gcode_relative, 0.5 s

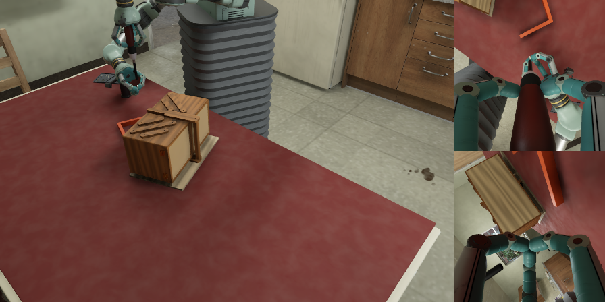R 461 153 109, -24 91 -33, -78 -39 -50, 0, tips 0 -8 131, 7 4 132, -7 4 131. L 455 150 296, 1 2 -100, 99 16 1, 27, tips 0 24 132, 17 -11 131, -17 -11 131. Base. Camera 627 1545 835, -29 -74 -61, -93 38 -1

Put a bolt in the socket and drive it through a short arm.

T1 G91 G1 X0.0 Y0.0 Z0.0 A0.0 B0.0 C0.0 S0.0
T2 G91 G1 X0.0 Y0.0 Z0.0 A0.0 B0.0 C0.0 S12.4
T2 M100 (index) 0.0 1.0 0.0
T2 M100 (middle) -0.8 -0.2 1.0
